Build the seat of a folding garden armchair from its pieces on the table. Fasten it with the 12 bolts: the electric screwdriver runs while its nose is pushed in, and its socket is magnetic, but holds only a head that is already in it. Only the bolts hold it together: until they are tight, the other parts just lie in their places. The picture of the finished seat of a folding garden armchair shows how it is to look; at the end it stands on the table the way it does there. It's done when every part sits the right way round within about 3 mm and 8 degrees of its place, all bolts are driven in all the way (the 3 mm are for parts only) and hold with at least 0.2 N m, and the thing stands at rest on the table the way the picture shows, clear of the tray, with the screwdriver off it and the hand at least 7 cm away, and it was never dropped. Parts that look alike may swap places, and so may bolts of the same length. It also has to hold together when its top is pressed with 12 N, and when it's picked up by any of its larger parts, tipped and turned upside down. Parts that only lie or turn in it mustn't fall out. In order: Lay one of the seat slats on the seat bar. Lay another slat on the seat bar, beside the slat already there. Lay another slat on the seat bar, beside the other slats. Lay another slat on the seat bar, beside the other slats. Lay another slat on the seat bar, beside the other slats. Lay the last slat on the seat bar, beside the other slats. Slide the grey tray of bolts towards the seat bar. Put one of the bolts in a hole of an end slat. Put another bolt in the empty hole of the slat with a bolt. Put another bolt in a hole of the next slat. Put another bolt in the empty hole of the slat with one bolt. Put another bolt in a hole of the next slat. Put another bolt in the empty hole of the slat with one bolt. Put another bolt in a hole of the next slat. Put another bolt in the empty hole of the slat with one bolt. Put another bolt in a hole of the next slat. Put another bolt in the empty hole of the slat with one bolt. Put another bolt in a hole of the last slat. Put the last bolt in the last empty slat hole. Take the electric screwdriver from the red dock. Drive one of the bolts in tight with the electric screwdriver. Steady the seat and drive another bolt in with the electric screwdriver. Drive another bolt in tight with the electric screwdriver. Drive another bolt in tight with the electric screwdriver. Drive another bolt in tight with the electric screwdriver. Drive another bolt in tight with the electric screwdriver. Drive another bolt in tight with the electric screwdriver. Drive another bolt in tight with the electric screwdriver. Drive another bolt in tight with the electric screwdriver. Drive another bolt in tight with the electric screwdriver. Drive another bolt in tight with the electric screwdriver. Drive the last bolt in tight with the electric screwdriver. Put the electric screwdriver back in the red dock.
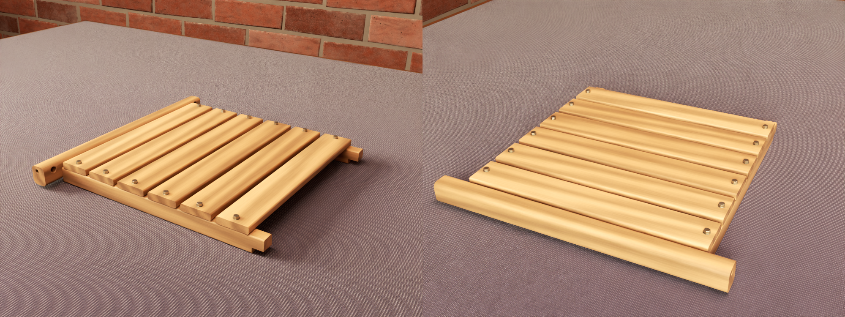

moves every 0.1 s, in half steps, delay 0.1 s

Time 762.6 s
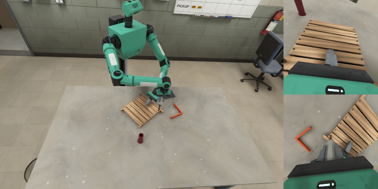C546 R560738463499600499400499495027e468684472 L530770477439556444432500573000e584734599

hold
hold
hold
hold
hold
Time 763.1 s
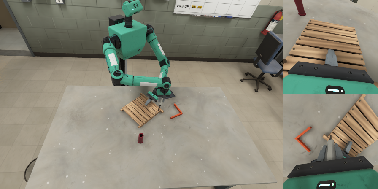C546 R561738463499600499400499495027e468684472 L530770477439556444432500573000e584734599

hold
hold
hold
hold
hold
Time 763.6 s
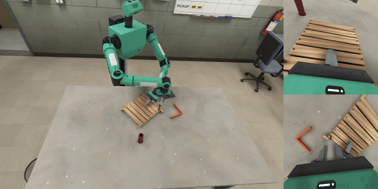C546 R560738463500600499400499495027e468684472 L530770477439556444432500573000e584734599

R501506503
hold
hold
hold
hold
R501508503
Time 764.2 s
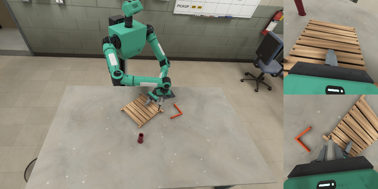C546 R560738463499600499400499495027e469684472 L530770477439556444432500573000e584734599

hold
hold
hold
hold
hold
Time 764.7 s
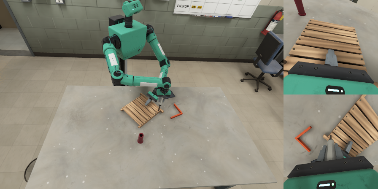C546 R561738463500600499400500495027e468684472 L530770477439556444432500573000e584734599

hold
R502508501 L501516503
hold
R498508499
hold
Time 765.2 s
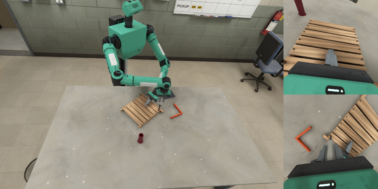C546 R560738463500600499400500495027e468684472 L530770477439556444432500573000e584734599

hold
hold
Re498494499
hold
R499504502
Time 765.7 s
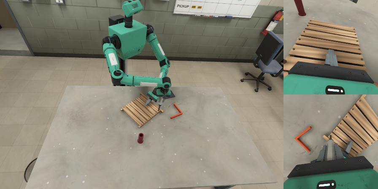C546 R561738463499600500400499495027e468683472 L530770477439556444432500573000e584734598

R500502500
R500498500
R500496500
R499496502
R499494502
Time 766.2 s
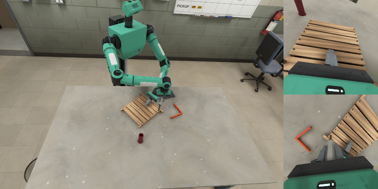C546 R561737463499600500400499495027e468682472 L530770477439556444432500573000e584734599

hold
hold
hold
hold
hold
